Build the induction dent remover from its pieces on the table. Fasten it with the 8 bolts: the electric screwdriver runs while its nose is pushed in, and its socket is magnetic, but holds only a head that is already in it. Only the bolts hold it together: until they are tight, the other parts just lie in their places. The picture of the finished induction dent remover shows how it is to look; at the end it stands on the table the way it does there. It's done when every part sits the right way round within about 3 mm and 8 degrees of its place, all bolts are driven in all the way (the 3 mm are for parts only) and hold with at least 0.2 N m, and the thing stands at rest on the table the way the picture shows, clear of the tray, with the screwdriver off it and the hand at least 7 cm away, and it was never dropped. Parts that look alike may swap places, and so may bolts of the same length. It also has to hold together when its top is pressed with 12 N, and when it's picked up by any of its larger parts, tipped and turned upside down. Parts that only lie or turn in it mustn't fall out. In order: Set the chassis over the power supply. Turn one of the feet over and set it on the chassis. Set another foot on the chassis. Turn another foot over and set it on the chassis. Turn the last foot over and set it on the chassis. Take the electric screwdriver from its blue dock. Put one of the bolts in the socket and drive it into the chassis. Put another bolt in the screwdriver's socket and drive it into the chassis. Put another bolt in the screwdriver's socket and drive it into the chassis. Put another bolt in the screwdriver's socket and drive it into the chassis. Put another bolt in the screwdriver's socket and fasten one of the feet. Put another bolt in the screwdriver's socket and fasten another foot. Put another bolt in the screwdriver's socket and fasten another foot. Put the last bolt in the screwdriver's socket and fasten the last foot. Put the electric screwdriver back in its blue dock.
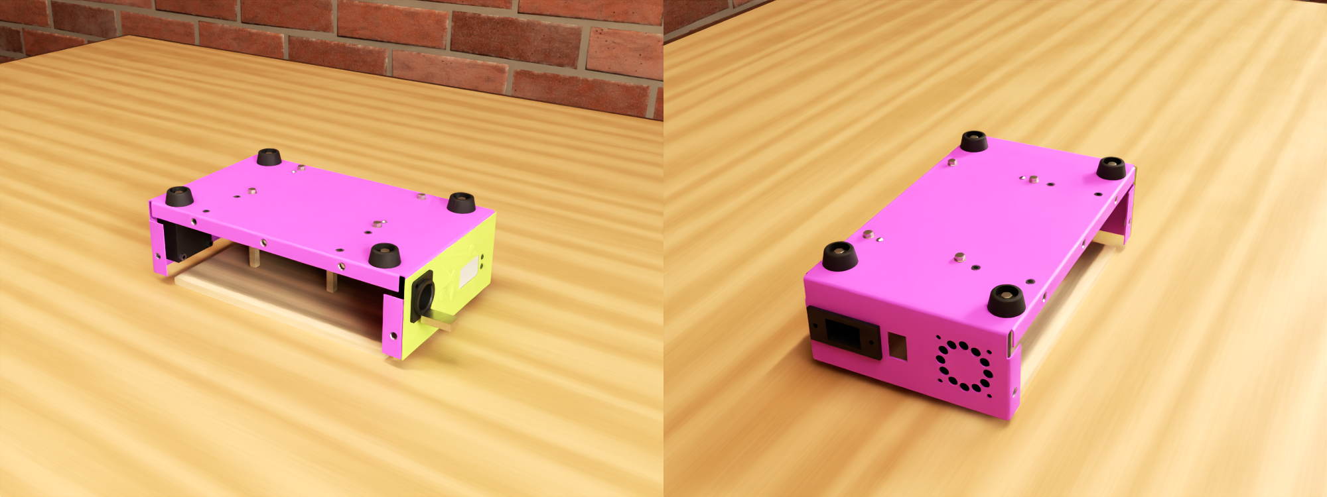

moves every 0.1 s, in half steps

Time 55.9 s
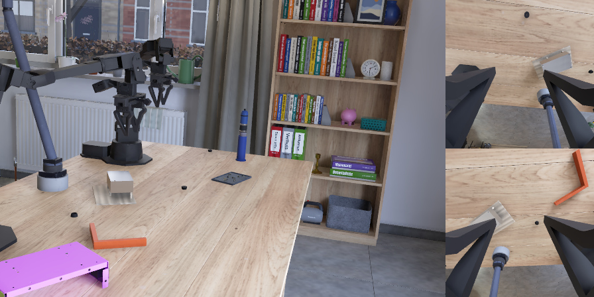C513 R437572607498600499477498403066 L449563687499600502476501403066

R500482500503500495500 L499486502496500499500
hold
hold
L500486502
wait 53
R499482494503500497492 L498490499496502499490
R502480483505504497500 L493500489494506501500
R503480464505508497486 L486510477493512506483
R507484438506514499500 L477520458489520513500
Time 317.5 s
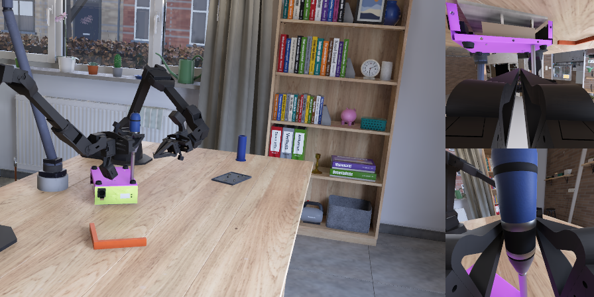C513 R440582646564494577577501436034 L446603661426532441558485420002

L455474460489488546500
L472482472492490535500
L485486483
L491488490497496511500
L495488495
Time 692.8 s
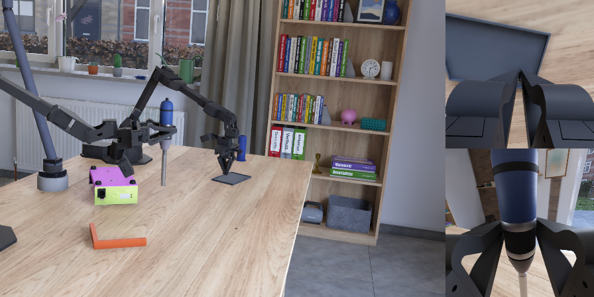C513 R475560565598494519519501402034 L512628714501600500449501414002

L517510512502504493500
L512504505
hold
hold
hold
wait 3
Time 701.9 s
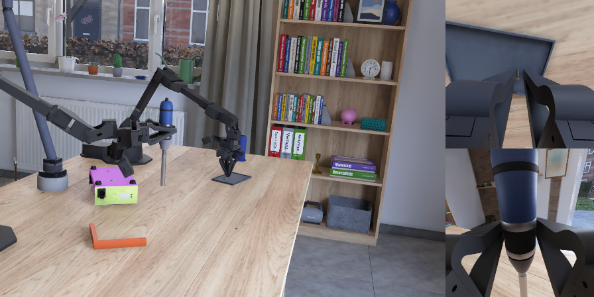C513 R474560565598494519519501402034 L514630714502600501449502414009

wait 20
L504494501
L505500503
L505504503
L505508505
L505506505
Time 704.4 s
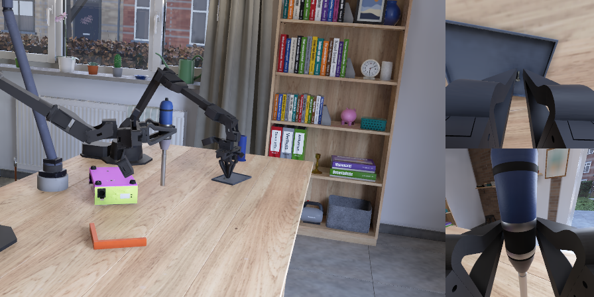C513 R474560565598494519519501402034 L514631714502600501449502414009

L505504505
L505502503
L505500503
hold
hold
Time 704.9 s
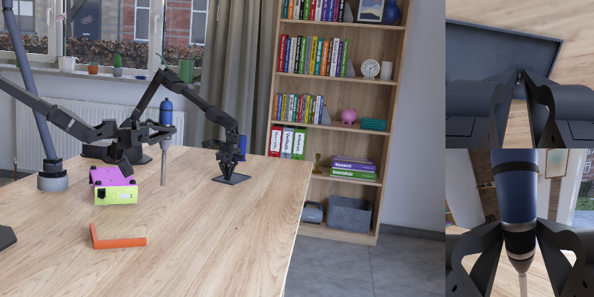C513 R474560565598494519519501402034 L514633714502600501449502414009

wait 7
L505494503500500498491
hold
L504494501
hold
hold
hold
hold
hold
L506488499497500497500
L511470495497500495500
L515450494496500491500
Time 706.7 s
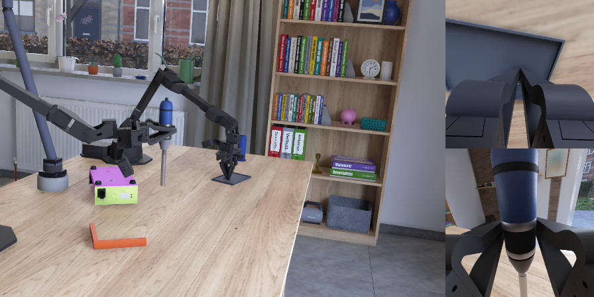C513 R474560565598494519519501402034 L514633715502600501449502414002

L515436494
L516426492
L516424492
L517432494
L515444494
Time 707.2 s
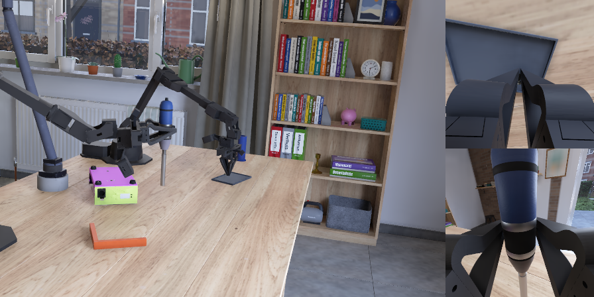C513 R474560565598494519519501402034 L514628715502600501449502414002

hold
hold
hold
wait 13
L509458487494498493500
L499458480491496496500
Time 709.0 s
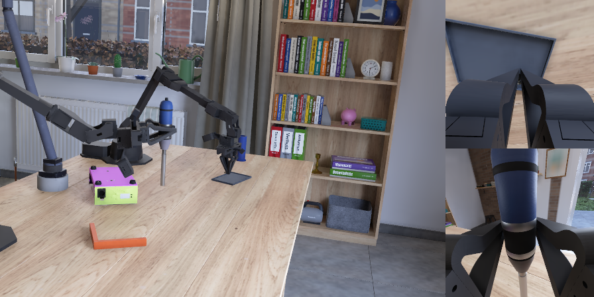C513 R474560565598494519519501402034 L514627715502600501449502414002

L479460466486490503500
L457462451483484513500
L428462434479480524500
L403462417475474533500
L387460402473470540500
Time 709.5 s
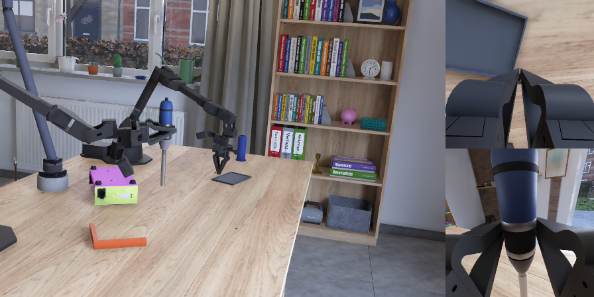C513 R474560565598494519519501402034 L502626705486599490463486408002

L377458395470466545500
L372454392471466550500
L369450395472464554500
L369442397473464558500
L370434399476464562500
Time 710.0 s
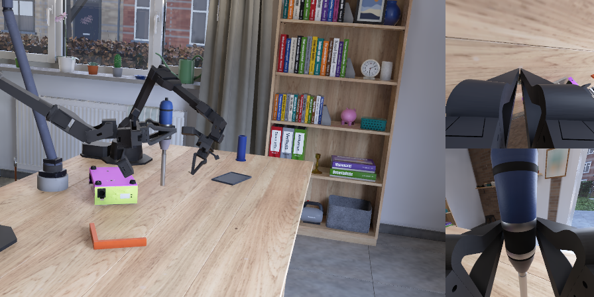C513 R474560565598494519519501402034 L477622686456584469497464407002

L372426398477464565500
L374420400481464571500
L379414402483466574500
L384410407486468578500
L394414415491470581500
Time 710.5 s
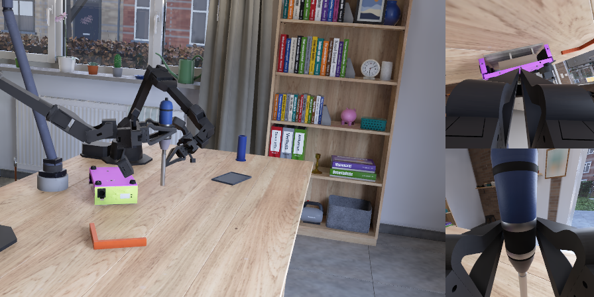C513 R474560565598494519519501402034 L454611667432551448539465415002

L405422425494472582500
L422436437498474577500
L442448450500478568500
L460460463501484553500
L473470474501488539500
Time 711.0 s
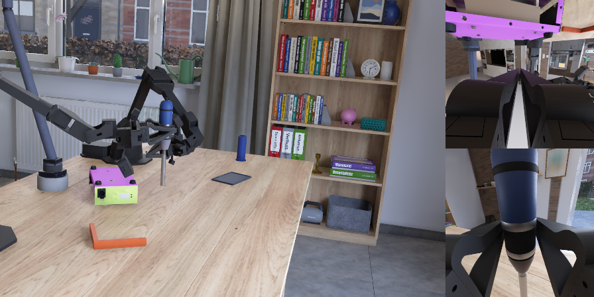C513 R474560565598494519519501402034 L441602657425518437562490423002

L484480483500492525500
L491486490
hold
hold
hold
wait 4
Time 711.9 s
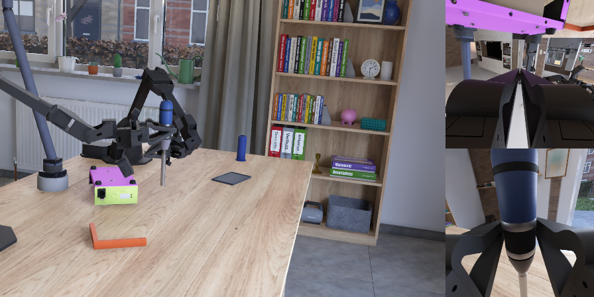C513 R474560565598494519519501402034 L440601655425513435565495424002

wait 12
R494458501
R492444508501498487500 L498484499
R490430519501496487500 L500482498496500499500
R489416538503492487500 L501480498
R491406556504486484500 L501478498495500497500
R493412580503482487500
R496424600503478489500
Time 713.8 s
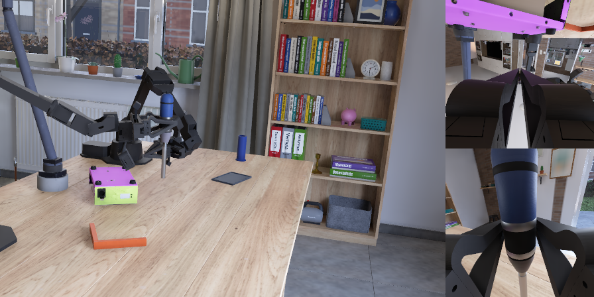C513 R474556571597494524524500403034 L440601655425513435565496424002

R497430618504474491500
R496440631502472491500
R493448638502470491500
R490450641504470491500
R482452643504470491500
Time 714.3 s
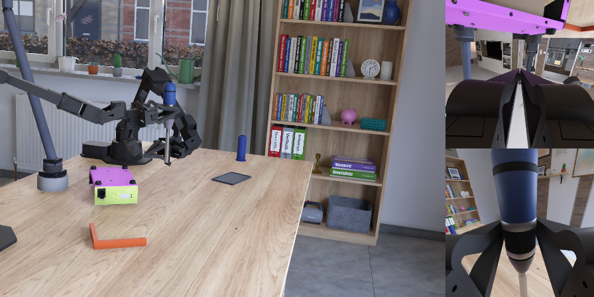C513 R473551595591494541541500409034 L440601655425513435565496424002

R476454642506470492500
R469456642506470492500
R465458639506470492500
R460460636506472492500
R453460635506472492500
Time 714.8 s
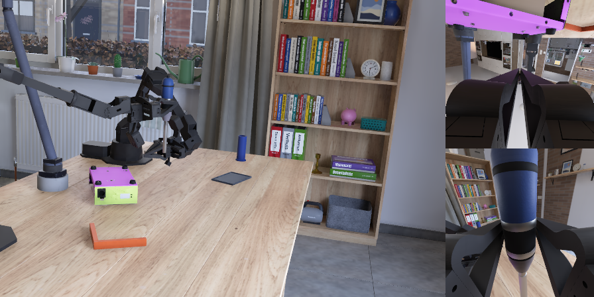C513 R468550622581494558558501419034 L440601655425513435565496424002

R447460633508472492500
R441460628508472492500
R435462621508472492500
R433462613508474492500
R435462603508478492500
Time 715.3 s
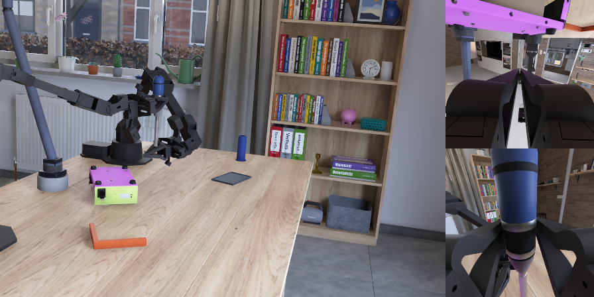C513 R457551647569493572572501431034 L440601655425513435565496424002

R442464589508482492500
R451476568506486492500
R464488546507490494500
R478490526507494494500
R487488514
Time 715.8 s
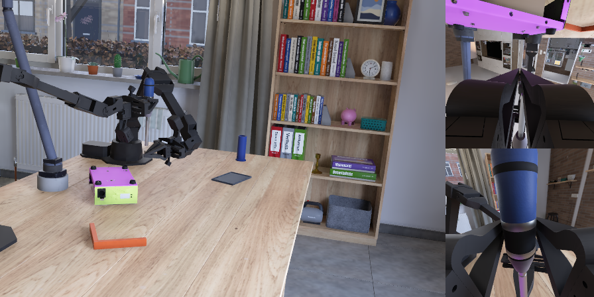C513 R448555660562493578578501438034 L440601655425513435565496424002

R489486505
R490486502
R490484502
R490480502
hold
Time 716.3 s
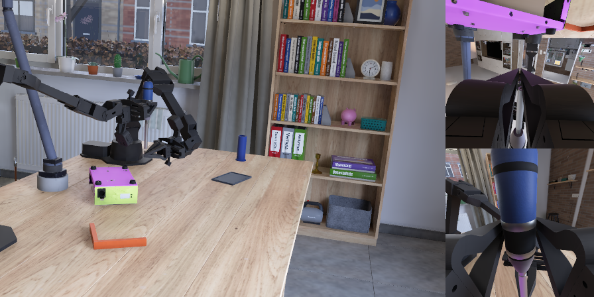C513 R447558661562493578579501438034 L440601655425513435565496424002

hold
hold
hold
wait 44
R492468502
hold
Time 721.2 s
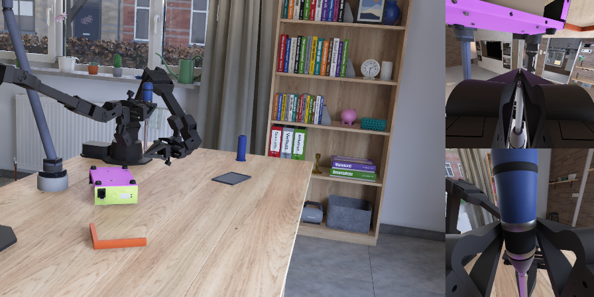C513 R447558661562493578579501438034 L440601655425513435565495424002

R491470504
R491472504
R491474504
R492474502
R492476502
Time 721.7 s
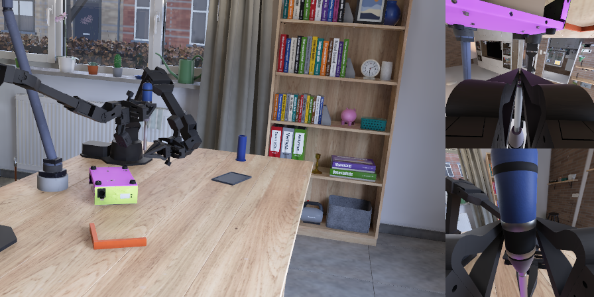C513 R447559661562493578579501438034 L440601655425513435565495424002

R492476502
R492476502
hold
hold
hold
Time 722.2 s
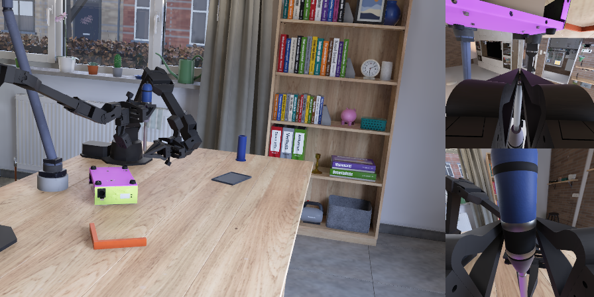C513 R446559661562493578579501438034 L439601655425513435565495424002

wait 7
R496478499 L501474496493500498500
R498490499501500498500 L500468494491500496500
R500506498498500500500 L500458494489500497500
R502524500495500503500 L498450492487500497500
R502536500493500506500 L498444492485502498500
R502536500
hold
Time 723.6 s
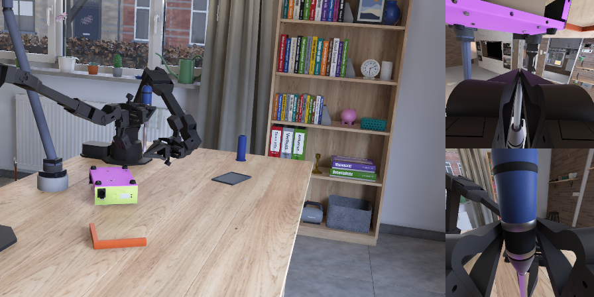C513 R446561662562494579579501438034 L439601655425513435565495424002

hold
hold
R501522498495502503500
R501510498496502501500 L502450493487500497500
R499486496501502498500 L504464493489498497500
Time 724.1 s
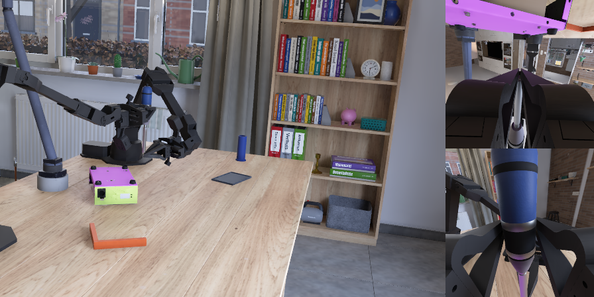C513 R446562662562494578578501438034 L439601656425513436564495424002

R497468495505500495500 L507472494493498498500
R497466495 L507474494
R497466495505500495500
R499468494
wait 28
L505472495
hold
hold
hold
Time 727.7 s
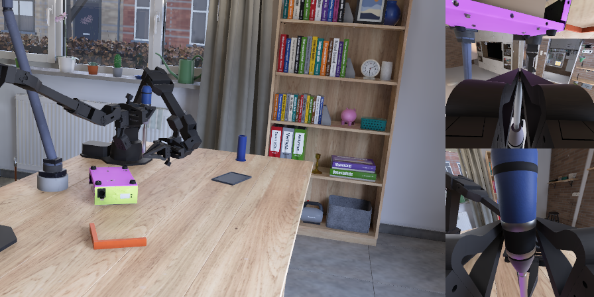C513 R446561662562494578579501438034 L439601655425514435565495424002

L505472495491498498514
L505472495491498498511
hold
L503474497493500498500
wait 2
R499464494
R499462494507500494500 L503478497
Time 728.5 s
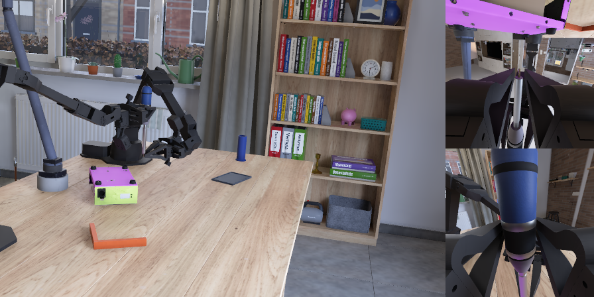C513 R446562662562494578579501438034 L439601655425513435565495424013

R499458494 L506476499
L511472501495500495500
R500458494509500494500 L516464506494502491500
L519452510490504484500
R499454488511502493500 L517432510485506475500
R498450476510504491500 L509412504481512464500
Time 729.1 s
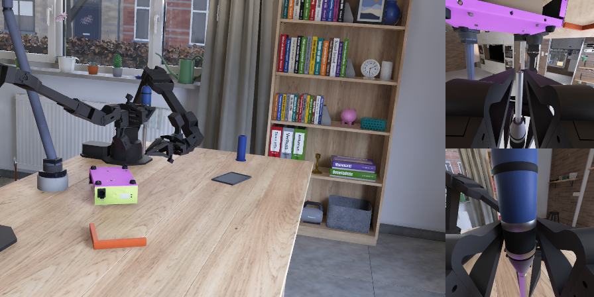C513 R446562662562494578579501438034 L441598657424517437563491423013

R494452460510504491500 L498398500477518450500
R492456442510506491500 L487388497476522436500
R487456425512508491500 L476388494475526424500
R484466409512510491500 L470394487475526416500
R478476404512510491500 L473404484476526411500
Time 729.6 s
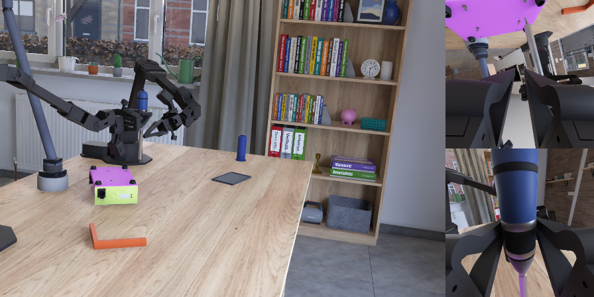C513 R444565651565494576576501435034 L438584656428542445539460417013

R477484409510510491500 L481414482477522409500
R480486420 L491426482480518410500
R484486436507506494500 L503440481482512412500
R492488452 L512456483482506418500
R496494468507504494500 L517472485484502428500
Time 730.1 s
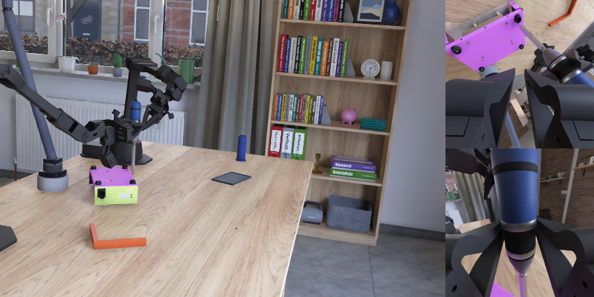C513 R442572639568495573573501432034 L438578653455572448502442418013

R499496480 L518484489485498440500
R501494487 L513494495489496455500
R504494491 L508496498490498469500
R506492492
L499480502493500489500
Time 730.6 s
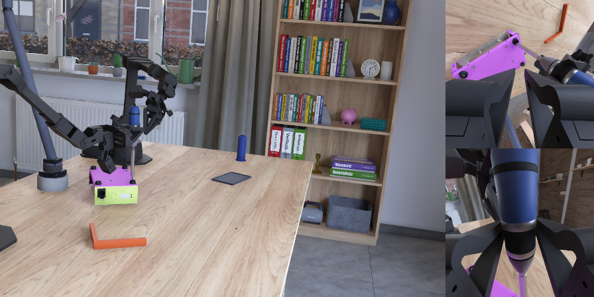C513 R441575637568493573573500432034 L441581652473579445490441420013

hold
R503478495
hold
hold
hold
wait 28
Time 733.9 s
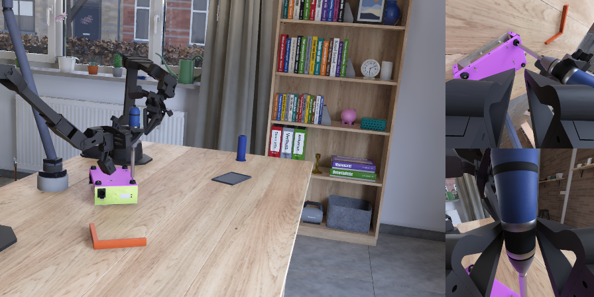C513 R441576637568494573573500432034 L441581652474580445489441420013

R503476495
R503478495
R503480495
R503482495
R503484495
R505480497
R508474500507500496500
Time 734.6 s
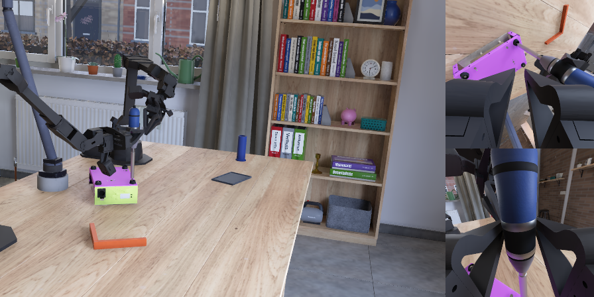C513 R441576637568493573573500432034 L441581652474580445489441420013

R509472502
R511470501
hold
R511470501
R511470501
R513470501
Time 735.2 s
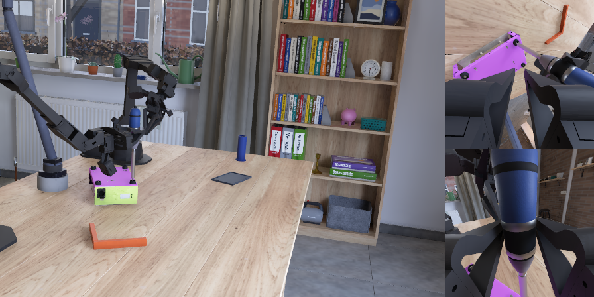C513 R442577637568493573573501432034 L441581652474580445489441420013

R510468498507502494500
R504464493
R501462489
R500462490
R497462488
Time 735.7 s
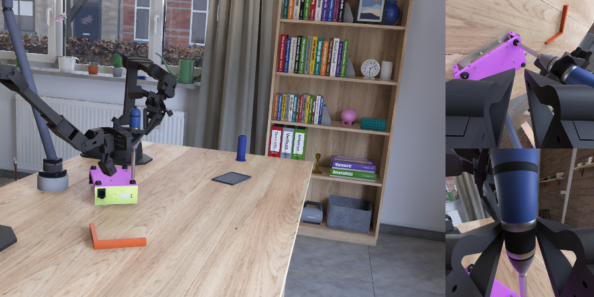C513 R442577637568494573573501432034 L441581652474580445489441420013

hold
R500464492
R506470499
R508472500
R509472502
